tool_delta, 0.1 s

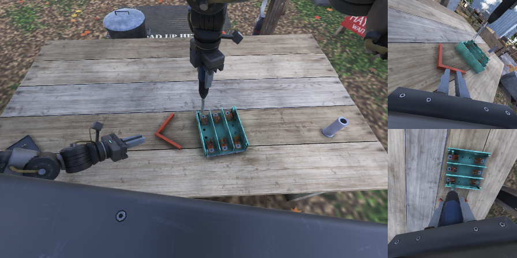R 35 417 423, 0 100 -1, 49 -1 -87, 33. L -204 599 299, 74 43 52, 67 -36 -65, 14. Base. Head 7 60. Camera 691, 0 87 50, 100 0 0

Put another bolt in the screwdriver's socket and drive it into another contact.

R515492526500500500467 L488464458508486474500 B500500500
